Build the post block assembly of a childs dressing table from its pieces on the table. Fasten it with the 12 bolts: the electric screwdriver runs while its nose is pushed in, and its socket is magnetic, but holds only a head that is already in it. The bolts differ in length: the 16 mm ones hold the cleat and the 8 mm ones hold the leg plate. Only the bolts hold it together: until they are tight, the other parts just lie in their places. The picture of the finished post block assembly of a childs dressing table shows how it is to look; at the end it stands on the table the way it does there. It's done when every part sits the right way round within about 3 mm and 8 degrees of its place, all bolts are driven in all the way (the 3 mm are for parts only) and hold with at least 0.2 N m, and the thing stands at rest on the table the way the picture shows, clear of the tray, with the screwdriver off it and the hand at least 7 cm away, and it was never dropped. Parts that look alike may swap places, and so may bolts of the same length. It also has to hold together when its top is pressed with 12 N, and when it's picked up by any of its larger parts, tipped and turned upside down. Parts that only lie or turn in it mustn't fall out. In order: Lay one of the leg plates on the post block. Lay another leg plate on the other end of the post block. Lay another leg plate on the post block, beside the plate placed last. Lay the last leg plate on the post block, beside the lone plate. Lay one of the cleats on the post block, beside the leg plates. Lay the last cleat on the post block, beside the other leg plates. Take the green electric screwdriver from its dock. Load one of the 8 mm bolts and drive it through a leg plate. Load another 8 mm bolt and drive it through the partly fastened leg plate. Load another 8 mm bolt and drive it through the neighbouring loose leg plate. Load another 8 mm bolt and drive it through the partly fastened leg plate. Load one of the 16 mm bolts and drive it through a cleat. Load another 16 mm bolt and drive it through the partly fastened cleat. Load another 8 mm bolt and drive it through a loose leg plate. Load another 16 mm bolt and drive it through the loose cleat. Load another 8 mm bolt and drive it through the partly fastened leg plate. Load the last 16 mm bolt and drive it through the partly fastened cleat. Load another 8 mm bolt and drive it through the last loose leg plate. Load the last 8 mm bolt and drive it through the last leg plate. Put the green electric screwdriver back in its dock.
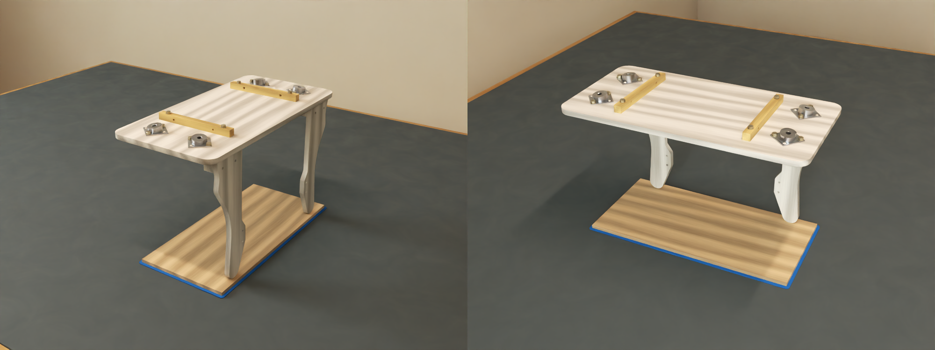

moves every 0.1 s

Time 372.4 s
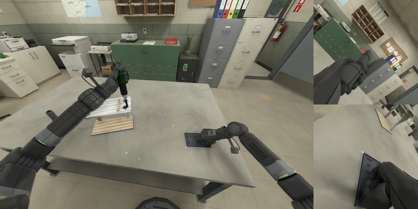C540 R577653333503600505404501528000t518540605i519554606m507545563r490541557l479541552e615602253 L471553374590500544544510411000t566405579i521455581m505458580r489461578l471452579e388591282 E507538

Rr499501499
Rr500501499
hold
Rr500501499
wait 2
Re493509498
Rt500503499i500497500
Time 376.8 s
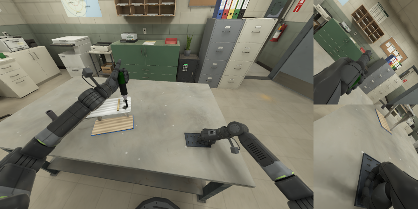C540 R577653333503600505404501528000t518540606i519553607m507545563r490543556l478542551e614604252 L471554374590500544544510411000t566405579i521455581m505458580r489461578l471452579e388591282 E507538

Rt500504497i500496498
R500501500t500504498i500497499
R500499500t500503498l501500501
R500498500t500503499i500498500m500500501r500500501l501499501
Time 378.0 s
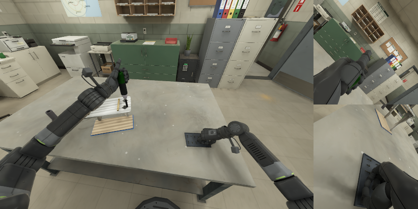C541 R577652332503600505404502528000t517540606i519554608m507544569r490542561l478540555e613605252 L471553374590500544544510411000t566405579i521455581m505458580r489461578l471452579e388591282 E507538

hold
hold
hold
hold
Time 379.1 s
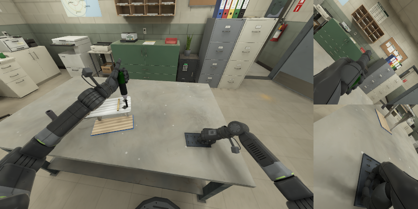C540 R577652332503600505404502528000t517540606i519553607m507544569r490542561l478540555e613605252 L471553374590500544544510411000t566405579i521455581m505458580r489461578l471452579e388591282 E507538

hold
hold
hold
hold
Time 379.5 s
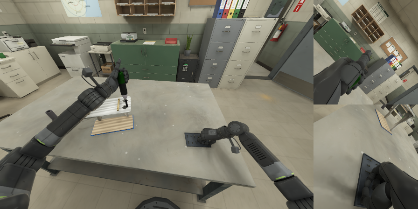C540 R577652332503600505404502528000t517540607i519553607m507544569r490542561l478540555e613605252 L471553374590500544544510411000t566405579i521455581m505458580r489461578l471452579e388591282 E507538

hold
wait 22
R500497500 L499505500
R500494500 L498502499
R499489500501501499500 L497499499
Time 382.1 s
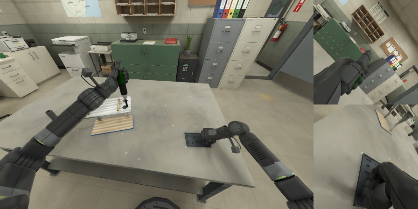C541 R577651332503600505404501528000t517540607i519553607m507544569r490542561l478540555e613605252 L471553374590500544544509411000t566405579i521455581m505458580r489461578l471452579e388590282 E507538

R498483500502502499500 L497497499
R496479498505506497500 L497497499e498498499
R494476497509511494500 L498497499
R491475496513515492500 L499495498
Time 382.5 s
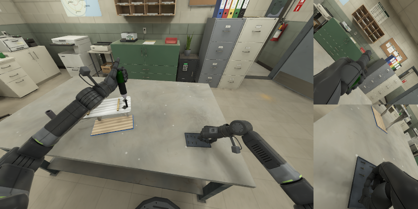C541 R576645332507599509406503533000t517540607i519553607m507544569r490542561l478540555e616603248 L470552373590499544544508410000t566405579i521455581m505458580r489461578l471452579e387590281 E507538

R489475495516517491500 L499493498
R488476495517518490500 L500489498
R488476495518519489500 L500487498
R489479496517518488500 L502484498e497488505
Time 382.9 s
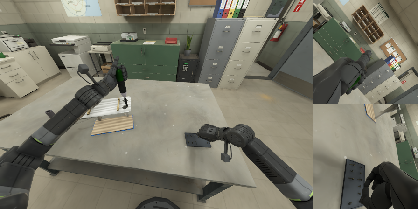C541 R572635331526592528419505558000t517540607i519553607m507544569r490542561l478540555e618604242 L470549373590498544544508411000t566405579i521455581m505458580r489461578l471453579e387589282 E507538

R489483497516517486500 L504480497499501501500
R490487498515516483500 L513478493500504501500
R491490498515515481500 L526485487500508501500
R492492498514515479500 L540491482500512501500e509495514
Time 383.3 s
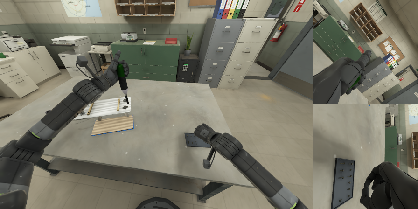C541 R569629330551577538434506575000t517540607i519553607m507544569r490542561l478540555e610612243 L475543371592498539539508408000t566405579i521455581m505458580r489461578l471453579e388585286 E507538

R492493498513514479500 L550495479500514501500e513497517
R492494499513514478500 L554497477500515501500
R492495499513514478500 L554499476500516501500e518498519
R492494499513514479500 L554499475500516501500e518497519
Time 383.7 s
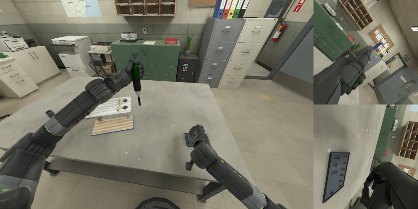C541 R566626329577552537452508588000t517540607i519553607m507544569r490542561l478540555e597620247 L495542362598498520520508402000t566405579i521455581m505458580r489461578l471453579e395585293 E507538

R493493499513513480500t500502499i500499500 L553498475500516501500
R494494499511512482500t501502499 L553498474500516501500
R495495499509509485500 L553498474500516501500e524493521
R497497500506506490500 L554499474500516501500
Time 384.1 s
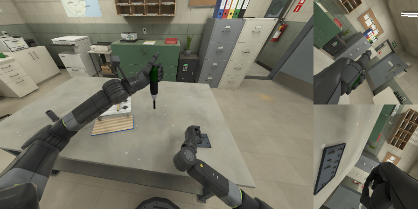C541 R563623328592527530468504595000t518541606i519553608m507544569r490542561l478540555e588623251 L515542352600498499499508400000t566405579i521455581m505458580r489461578l471453579e404584301 E507538

L555498475500516501500e528489522
L554499475500516501500
L553499476500515501500e530484520
L546499479500513501500
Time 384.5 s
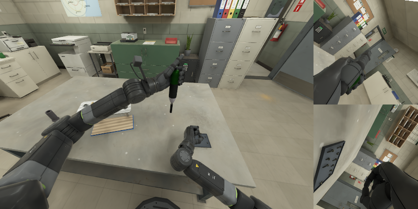C541 R563622328593522528471503596000t518541606i519553608m507544569r490542561l478540555e586623252 L533542343598498480480508402000t566405579i521455581m505458580r489461578l471453579e416580309 E507538

L534498484500510501500
L519499490501506501500
L508499495
hold
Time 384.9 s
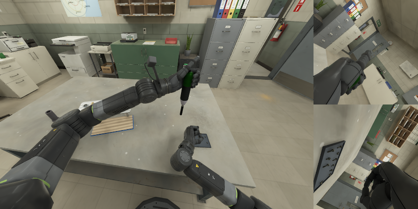C541 R563622329593522528471503596000t518541606i519553608m507544569r490542561l478540555e586623252 L545543337595498467468508406000t566405579i521455581m505458580r489461578l471453579e422576312 E507538

L499498499
hold
hold
hold
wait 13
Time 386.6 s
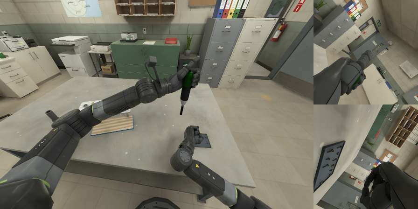C541 R563622329593522528471503596000t518541606i519553608m507544569r490542561l478540555e586623252 L545543337595498468468508406000t566405579i521455581m505458580r489461578l471453578e422576312 E507538

Le504509499
Le510521496
Le516530494
R500498499 Le520531492
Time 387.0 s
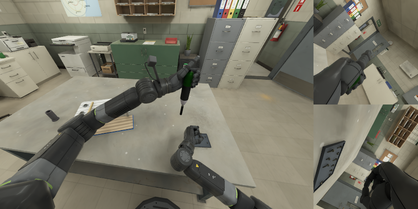C541 R563622328593522528471503596000t518541606i519553608m507544569r490542561l478540555e586623252 L545542337595498468468508406000t566405579i521455581m505458580r489461578l471453578e426583311 E507538

Le524533490
Le529534487
Le532533486
Le531529486
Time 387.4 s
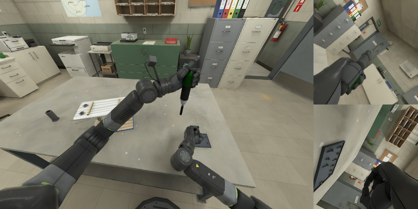C541 R563622328593522528471503596000t518541606i519553608m507544569r490542561l478540555e586623252 L545543337595498468468508406000t566405579i521455581m505458580r489461578l471453578e436597306 E507538

hold
hold
hold
hold
hold
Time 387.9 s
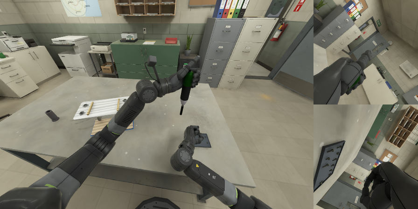C541 R563622328593522528471503596000t518541606i519553608m507544569r490542561l478540555e586623252 L545542337595498468468508406000t566405579i521455581m505458579r489461578l471453578e441601304 E507538

hold
L502498497501502501500
L507499495501505501500e495490506
L516502490501511500500e495484510
L526506485501518500500e501479513
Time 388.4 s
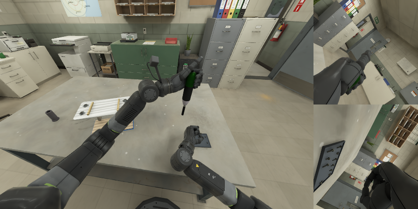C541 R563622329593522528471503596000t518541606i519553608m507544569r490542561l478540555e586623252 L548543335592498461461509408000t566405579i521455581m505458579r489461578l471453578e440598306 E507538

L532509481500522500500e514483512
L535510478500522500500
L533514477501518500500
L529517479501512500500
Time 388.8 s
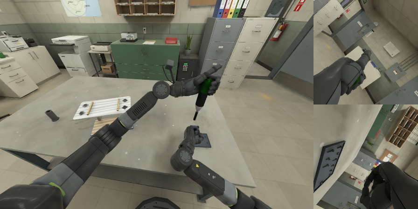C541 R563622328593522528471503596000t518541606i519553608m507544569r490542561l478540555e586623252 L560548326577497437437509423000t566405579i521455581m505458579r489461578l471453578e450595307 E507538

L523522482501506500500
L518524485e512512490
L513525488501501501500
L508522492501500501500
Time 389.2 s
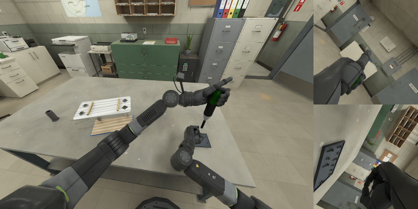C541 R563622328593522528471503596000t518541606i519553608m507544569r490542561l478540555e586623252 L568558320574497432433510426000t566405579i521455581m505458579r489461578l471453578e456600303 E507538

L504518495
L501512498
L499506499
hold
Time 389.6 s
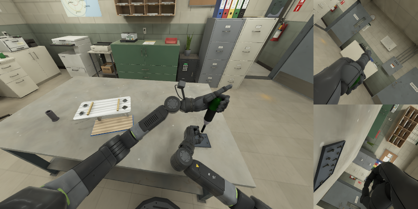C541 R563622328593522528471503596000t518541606i519553608m507544569r490542561l478540555e586623252 L570564319574497433433510426000t566405579i521455581m505458579r489461578l471453578e457603301 E507538

hold
hold
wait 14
L500500499
L500503499
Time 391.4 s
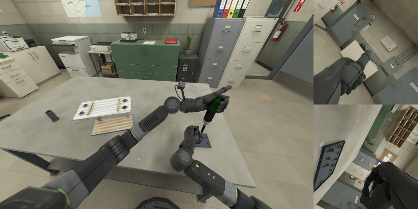C541 R563622328593522528471503596000t518541606i519553608m507544569r490542561l478540555e586623252 L570564320574497433433510426000t566405579i521455581m505458579r489461578l471453578e457604301 E507538

L500504499
R499498499 L499504499
L499502499
L499501499
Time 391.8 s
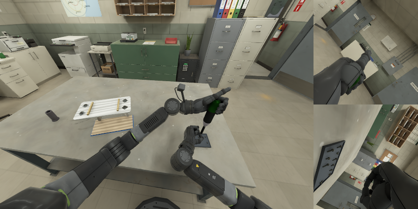C541 R563622328593522528471503596000t518541606i519553608m507544569r490542561l478540555e586623252 L570567320574497433433510426000t566405579i521455581m505458579r489461578l471453578e457605300 E507538

L499500499
L499500499
L499500499
L500499500
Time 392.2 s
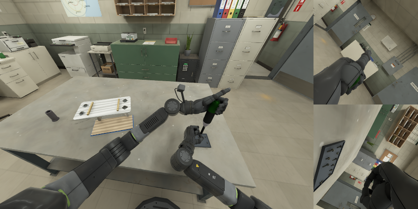C541 R563622328593522528471503596000t518541606i519553608m507544569r490542561l478540555e586623252 L570567320574497433433510426000t566405579i521455581m505458579r489461578l471453578e457605299 E507538

Rt500502499 L501499500501497501500
L501498500501493500500
L500498500501493500500e491500502
L499498499500496500500l500501499
